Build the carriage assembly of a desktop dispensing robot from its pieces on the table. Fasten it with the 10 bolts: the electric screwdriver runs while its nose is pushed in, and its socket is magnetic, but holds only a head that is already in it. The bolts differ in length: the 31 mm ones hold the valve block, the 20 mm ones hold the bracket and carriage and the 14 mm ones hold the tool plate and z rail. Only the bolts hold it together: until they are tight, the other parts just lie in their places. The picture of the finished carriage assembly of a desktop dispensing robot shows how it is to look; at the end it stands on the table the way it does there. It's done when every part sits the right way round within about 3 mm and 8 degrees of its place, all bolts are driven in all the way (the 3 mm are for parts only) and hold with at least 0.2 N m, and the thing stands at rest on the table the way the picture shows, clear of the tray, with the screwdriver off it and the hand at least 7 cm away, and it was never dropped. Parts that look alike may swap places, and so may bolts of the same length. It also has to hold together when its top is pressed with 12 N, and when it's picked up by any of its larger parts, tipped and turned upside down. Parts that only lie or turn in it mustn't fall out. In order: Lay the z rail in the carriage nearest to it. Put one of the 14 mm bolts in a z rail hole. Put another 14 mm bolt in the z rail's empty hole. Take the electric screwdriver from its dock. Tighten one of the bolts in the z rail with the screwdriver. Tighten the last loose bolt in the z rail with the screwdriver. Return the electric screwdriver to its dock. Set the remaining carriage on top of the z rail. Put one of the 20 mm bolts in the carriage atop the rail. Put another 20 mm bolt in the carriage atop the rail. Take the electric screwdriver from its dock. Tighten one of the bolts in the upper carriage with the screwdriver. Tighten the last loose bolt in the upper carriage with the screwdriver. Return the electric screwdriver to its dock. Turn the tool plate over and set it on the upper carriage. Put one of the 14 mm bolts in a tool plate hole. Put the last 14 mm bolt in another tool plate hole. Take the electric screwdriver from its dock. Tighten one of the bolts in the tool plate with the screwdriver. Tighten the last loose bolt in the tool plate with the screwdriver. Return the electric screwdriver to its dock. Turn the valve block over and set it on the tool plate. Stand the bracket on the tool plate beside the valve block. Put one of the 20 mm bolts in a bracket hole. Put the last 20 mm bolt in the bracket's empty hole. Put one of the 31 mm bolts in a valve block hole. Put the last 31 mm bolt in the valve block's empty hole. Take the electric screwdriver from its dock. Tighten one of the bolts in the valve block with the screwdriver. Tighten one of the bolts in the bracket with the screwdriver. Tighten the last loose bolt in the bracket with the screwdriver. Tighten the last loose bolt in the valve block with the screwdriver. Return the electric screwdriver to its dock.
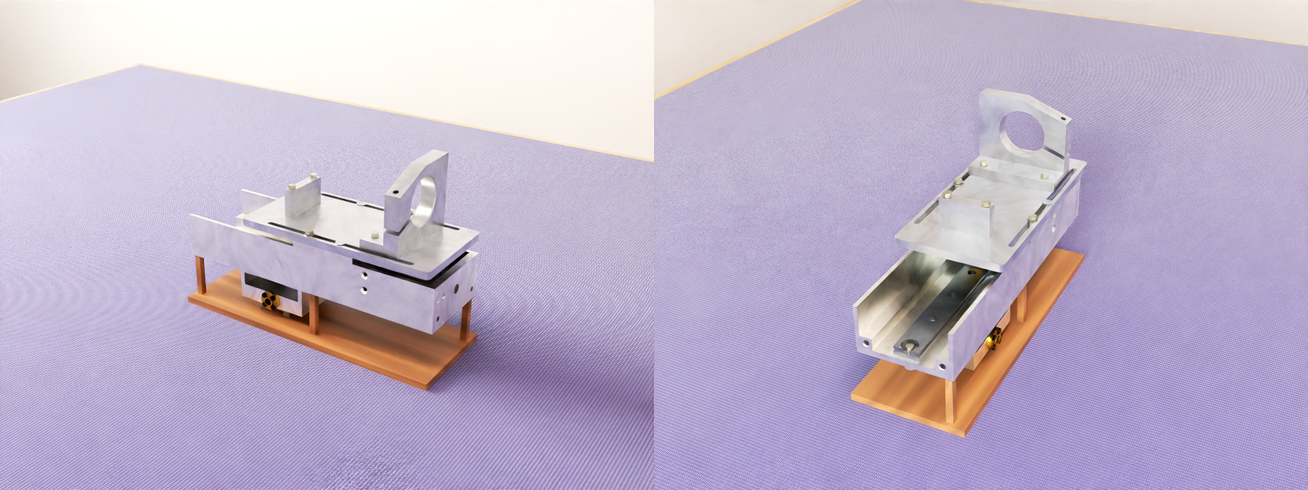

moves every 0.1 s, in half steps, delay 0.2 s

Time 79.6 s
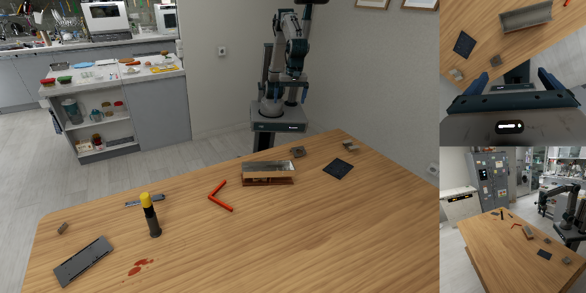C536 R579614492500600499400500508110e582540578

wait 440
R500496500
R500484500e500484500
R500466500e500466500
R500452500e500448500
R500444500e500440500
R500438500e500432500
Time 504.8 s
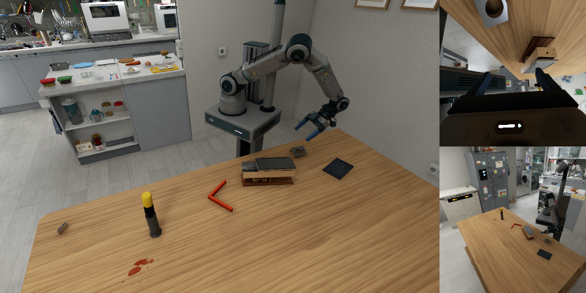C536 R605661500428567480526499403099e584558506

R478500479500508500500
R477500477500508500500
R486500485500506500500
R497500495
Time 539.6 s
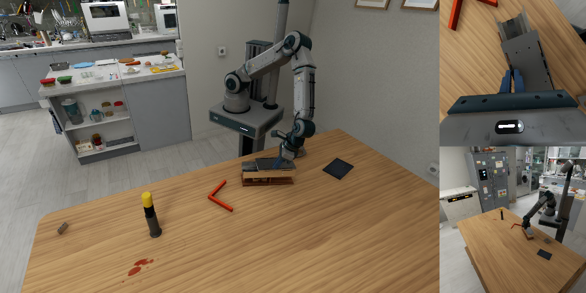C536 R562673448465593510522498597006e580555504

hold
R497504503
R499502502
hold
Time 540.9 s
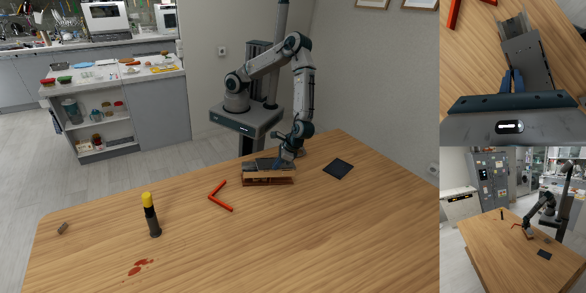C536 R562675448465593510522498597006e580556503

R500504500
hold
R500504500
hold
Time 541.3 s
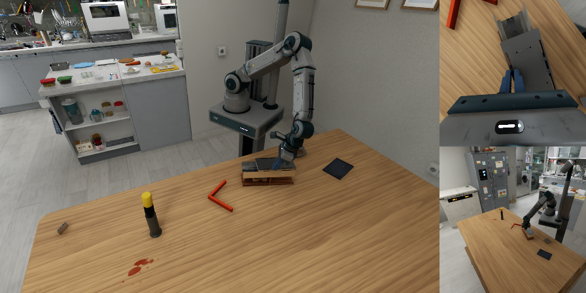C536 R562675448465593509522499597006e580555503

R500504500
hold
hold
hold
hold
R500502500
R500500500
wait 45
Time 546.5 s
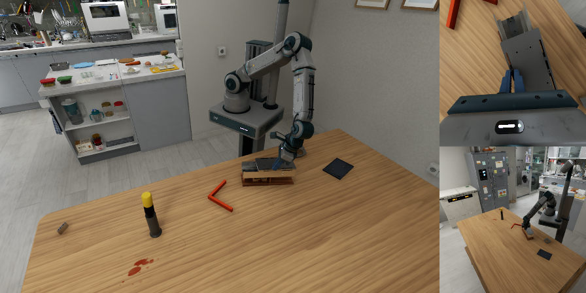C536 R562676448465593509522499597006e580556503

hold
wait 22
R500500500500500500514
R500500500500500500505
hold
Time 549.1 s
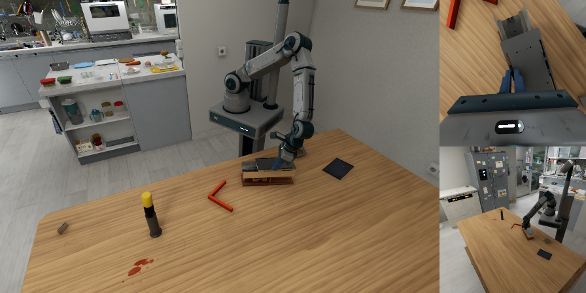C536 R562676448465593509522499597006e580556503

hold
hold
R500494500
R500486500
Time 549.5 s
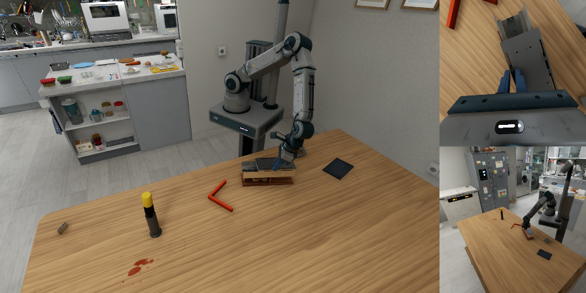C536 R562676448465593509522499597011e580556503

R500472500
R501460502
R501452502
R498450501
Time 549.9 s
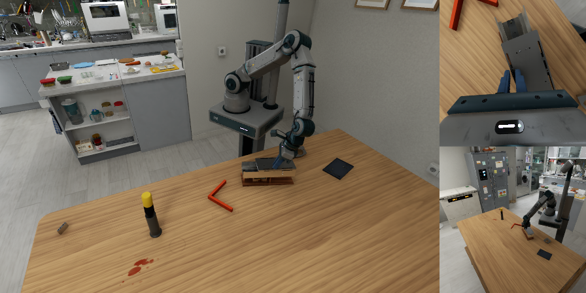C536 R562672447465593509522499597011e580554504

R498456499
R499464498
R500478500
hold
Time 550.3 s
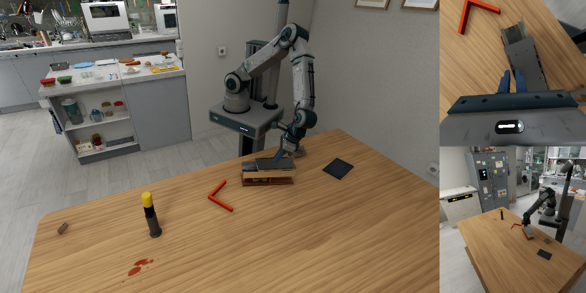C536 R562662448465593508522499597011e577548508

hold
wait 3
B500500501
R504498501 B500500506
R511498503500498500500 B500500515
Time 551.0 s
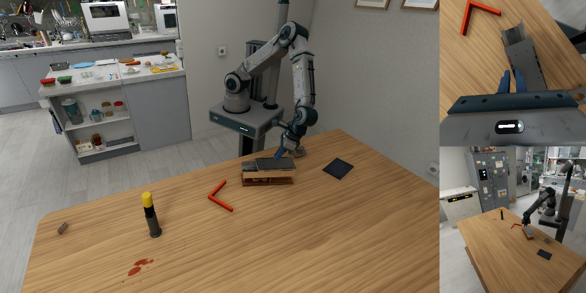C536 R562661447465593509522499597011e576547509

R522500506500494500500 B500500525
R532500510500492500500 B500500533
R534500512500492500500 B500500540
R532500512500492500500 B500500548
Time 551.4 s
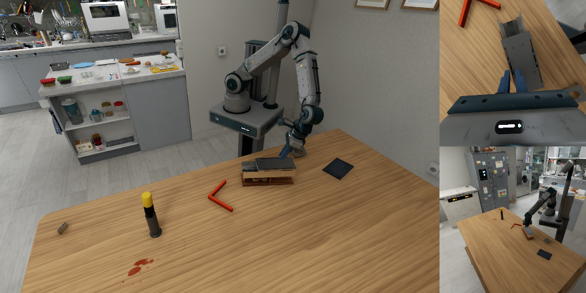C536 R568660449465593507517499598011e579547511

R530500513500492500500 B500500555
R528500513500492500500 B500500561
R525500514500494500500 B500500566
R520500513500494500500 B500500572
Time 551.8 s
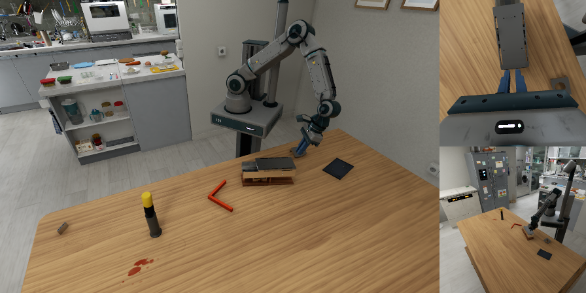C536 R593660459464593499496499600011e588547520

R518500514500494500500 B500500577
R516498514500494500500 B499500582
R514498515500496500500 B499500585
R512500513500496500500 B500500588
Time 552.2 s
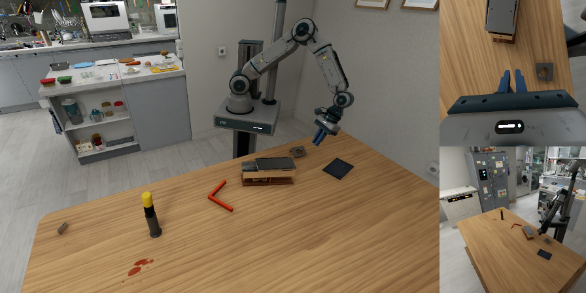C536 R617661477465593491471499596011e597547535

R509500510 B500500589
R506500507500498500500 B500500590
B499500589
R501500504 B500500589
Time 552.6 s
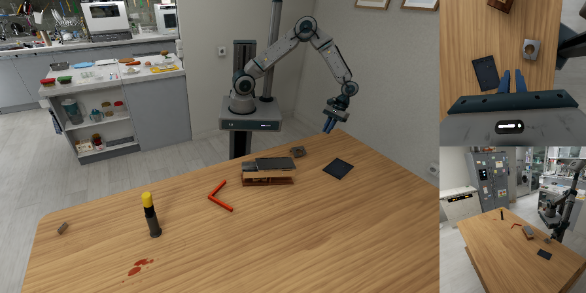C536 R638660503469593482447499585011e603547553

R500500500 B500500587
R499500496 B500500585
R496500493 B499500582
R495500489500502500500 B499500578
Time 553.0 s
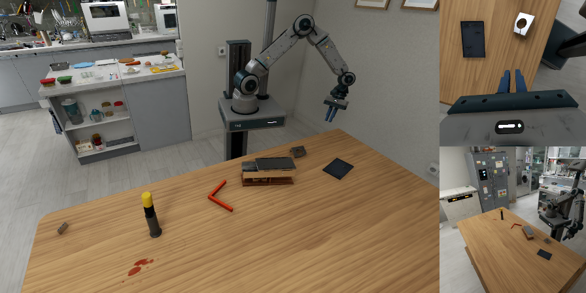C536 R651660532474593475427499569011e604548571

R496498486500504500500 B500500573
R497498480500504500500 B500500566
R498500476500506500500 B500500560
R497500474499506498500 B500500553
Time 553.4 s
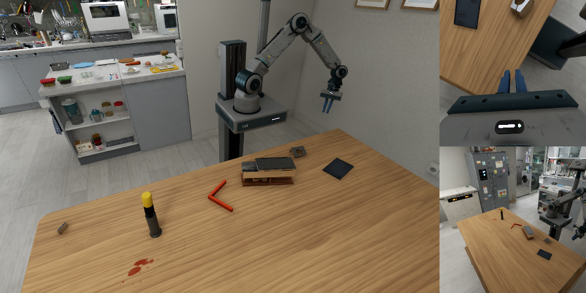C536 R656660553479593470416499555011e602547586

R499500473500506500500 B500500547
R499500471500506500500 B500500539
R498500469500508500500 B499500531
R499500467500508500500 B500500523
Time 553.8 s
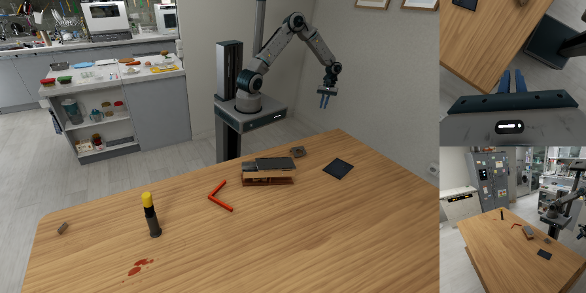C536 R657660569483593468410499544011e600547595

R499498467500508500500 B500500514
R501500465500508500500
R501500465500508500500 B509500500
R499500473500506500500 B524500499
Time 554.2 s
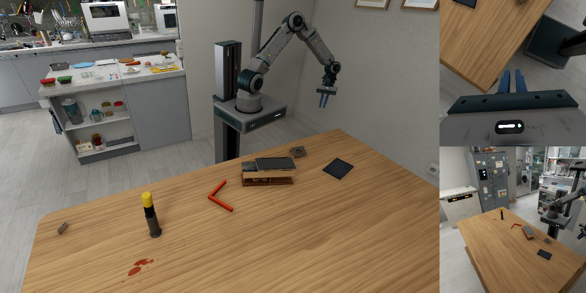C536 R657660570484593468410499543011e599547597

R501500481 B540500499
R502502485502502499500 B551500497
R500500492 B556500498
B554500499
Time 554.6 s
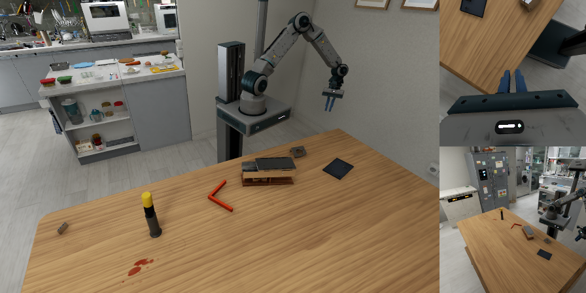C536 R663660556483593468411499546011e605547588

B546500499
B532500499
hold
R497498505
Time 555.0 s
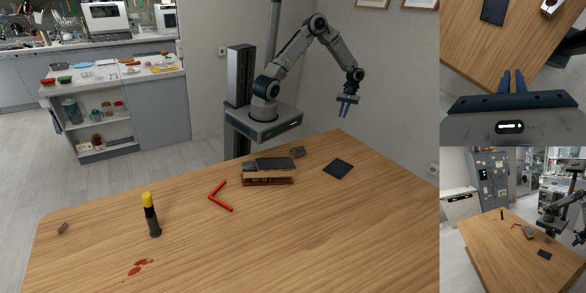C536 R675661538483593469412499547011e618547570

R498498507
R500500506
hold
hold
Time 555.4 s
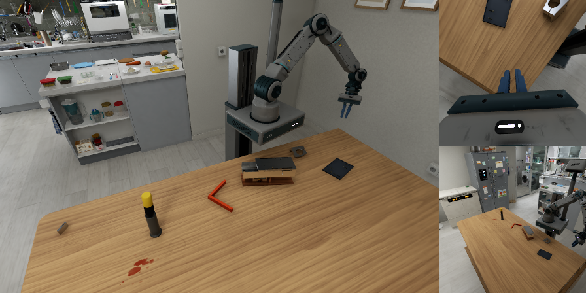C536 R676660538483593469412499547011e620547567

hold
R499500498
hold
R499498496
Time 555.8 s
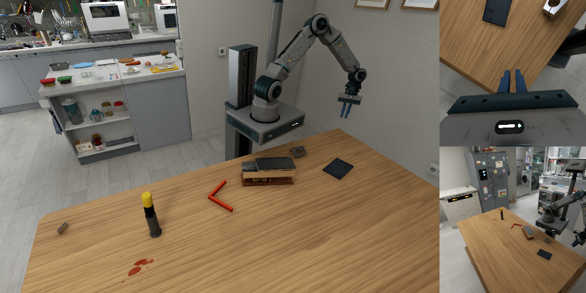C536 R676660538483593469412499547011e620547568

hold
R500500500
hold
hold
hold
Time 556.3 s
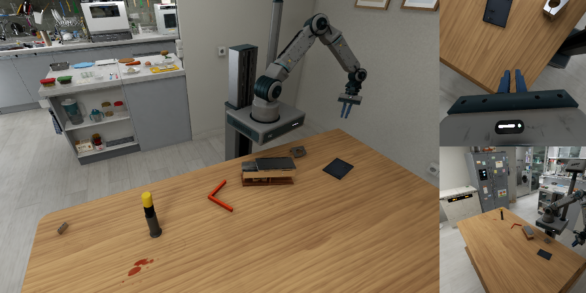C536 R676660538483593469412499547011e620547567

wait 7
R499492498
R499482496502498501500
R497480482508494506500
R493490460516488512500
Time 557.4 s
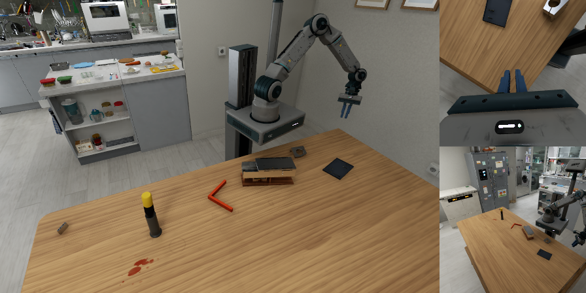C536 R676660538483593469412499547011e620547567

R494510439526480518500
R495528429535474522500
R495538427541470522500
R493538429545468521500
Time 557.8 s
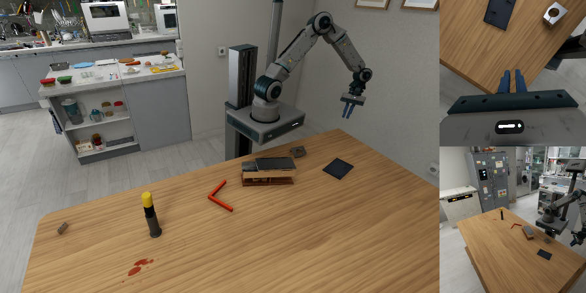C536 R675658531478595477408488538011e622544558

R492536434547466520500
R493536436548466518500
R494538438551468513500
R491536436553468511500
